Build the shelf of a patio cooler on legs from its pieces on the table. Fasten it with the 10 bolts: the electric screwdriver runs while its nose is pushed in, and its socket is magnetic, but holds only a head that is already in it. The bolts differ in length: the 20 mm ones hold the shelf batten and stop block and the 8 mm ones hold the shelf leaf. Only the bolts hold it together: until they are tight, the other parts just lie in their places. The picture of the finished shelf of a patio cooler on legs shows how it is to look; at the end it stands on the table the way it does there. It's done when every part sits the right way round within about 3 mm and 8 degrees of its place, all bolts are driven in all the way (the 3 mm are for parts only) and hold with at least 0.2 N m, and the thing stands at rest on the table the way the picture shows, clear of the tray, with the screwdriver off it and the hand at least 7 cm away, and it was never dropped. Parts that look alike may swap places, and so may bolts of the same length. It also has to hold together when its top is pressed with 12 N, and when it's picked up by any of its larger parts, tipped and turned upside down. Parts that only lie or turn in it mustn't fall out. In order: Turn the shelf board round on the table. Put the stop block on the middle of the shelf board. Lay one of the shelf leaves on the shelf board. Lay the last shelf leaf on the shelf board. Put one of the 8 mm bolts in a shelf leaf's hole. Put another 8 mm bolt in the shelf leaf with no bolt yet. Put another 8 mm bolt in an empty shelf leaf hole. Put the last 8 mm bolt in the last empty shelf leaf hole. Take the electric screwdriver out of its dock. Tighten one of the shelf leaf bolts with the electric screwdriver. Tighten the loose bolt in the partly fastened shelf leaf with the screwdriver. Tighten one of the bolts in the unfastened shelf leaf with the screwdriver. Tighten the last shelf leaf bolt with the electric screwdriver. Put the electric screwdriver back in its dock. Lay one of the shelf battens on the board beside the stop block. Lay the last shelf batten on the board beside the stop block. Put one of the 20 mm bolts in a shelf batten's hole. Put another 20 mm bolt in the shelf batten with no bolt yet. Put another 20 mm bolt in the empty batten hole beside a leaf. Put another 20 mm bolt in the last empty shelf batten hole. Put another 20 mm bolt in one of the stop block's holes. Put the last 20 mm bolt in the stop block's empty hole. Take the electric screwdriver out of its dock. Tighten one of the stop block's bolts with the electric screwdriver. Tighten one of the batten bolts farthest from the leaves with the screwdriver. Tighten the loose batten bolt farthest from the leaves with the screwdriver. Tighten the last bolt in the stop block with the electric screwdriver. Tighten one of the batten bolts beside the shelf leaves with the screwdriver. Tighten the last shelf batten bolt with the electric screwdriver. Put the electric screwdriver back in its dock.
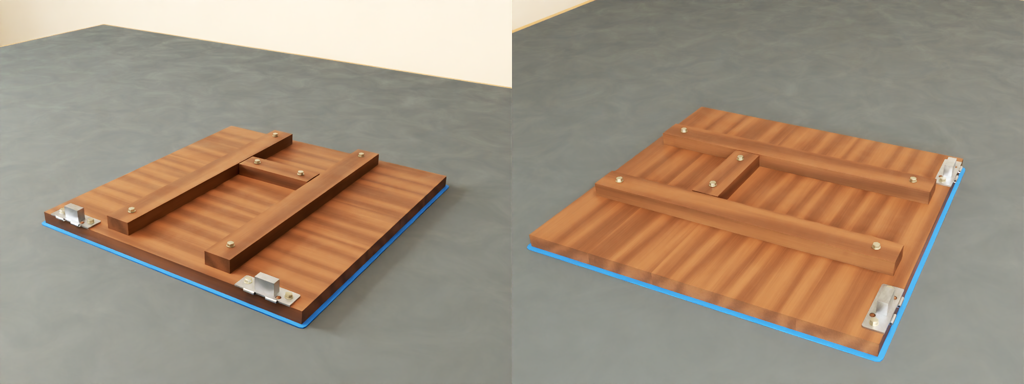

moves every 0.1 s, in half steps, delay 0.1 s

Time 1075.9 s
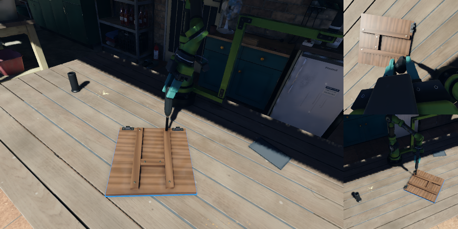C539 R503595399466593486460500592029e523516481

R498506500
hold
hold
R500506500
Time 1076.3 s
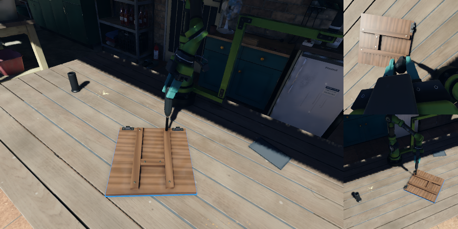C539 R503595399467593486460500592029e523516481

R500508500
hold
hold
hold
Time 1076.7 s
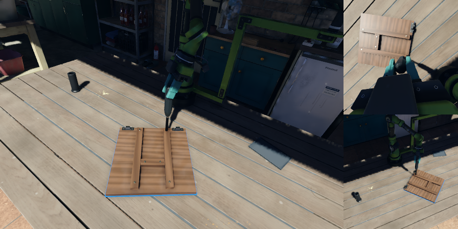C539 R503595399466593486460499592029e523516481

hold
R500508500
hold
hold
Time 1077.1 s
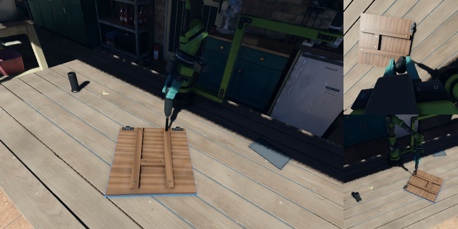C539 R503595399466593486460499592029e523516481

hold
hold
hold
hold
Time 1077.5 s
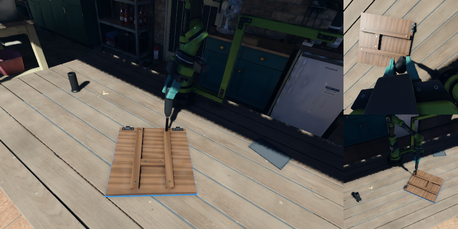C539 R503595399466593486459499591029e523516481

R498508500
hold
hold
R500506500
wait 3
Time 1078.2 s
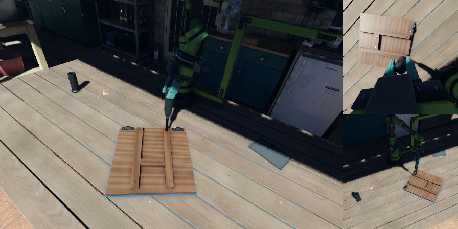C539 R503595399466593486460499592029e523516481

R500508500
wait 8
Re522500500
hold
R498508500
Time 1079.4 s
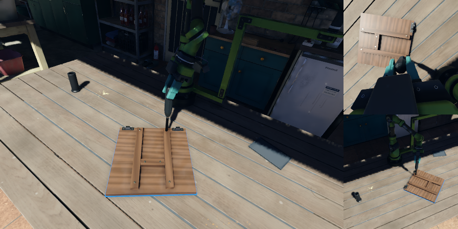C539 R503595399466593486460499591029e525516480

hold
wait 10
R500504500
R500496500
R500486500
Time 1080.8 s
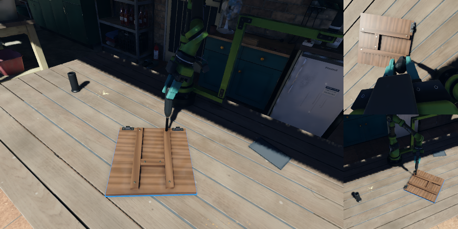C539 R503595399466593486460499592029e526516480

R498474502
R490458500
R481454498
R466460494
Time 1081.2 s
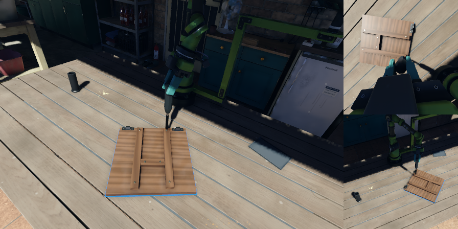C539 R502590399467593486460500592029e526516482

R452468493
R440476494
R433484493
R431496493
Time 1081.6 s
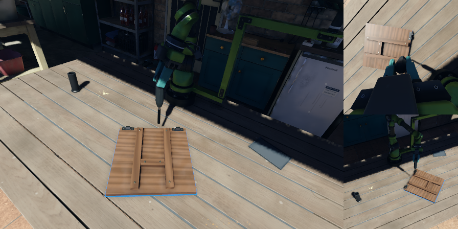C539 R492583398467593485460500592029e526516481

R431504493
R442508495
R456508496
R473508497
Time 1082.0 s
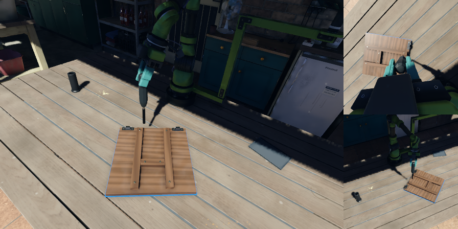C539 R478584396467593485460500592029e524516477

R485508499
hold
R500500500
hold
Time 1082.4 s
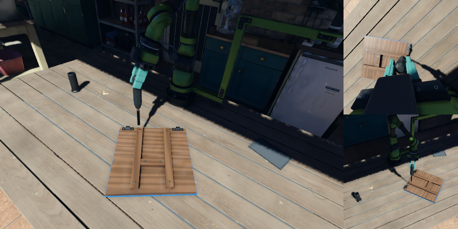C539 R474585396467593485460500592029e523516475

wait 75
R500502502
R500508502
R502516502
R505522503
